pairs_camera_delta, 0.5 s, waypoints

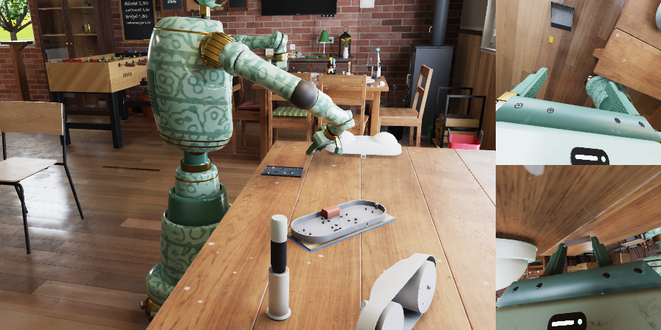R 271 -60 1716, -37 49 79, -82 23 -52, 47. L 174 -379 2021, 16 92 35, -8 37 -93, 110. Base. Camera 542, -2 -95 -32

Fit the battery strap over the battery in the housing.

R: position x=+8 y=+0 z=-14 rotation rx=+6.9 ry=-8.8 rz=-14.4 grip=-8 | L: position x=+0 y=+0 z=+0
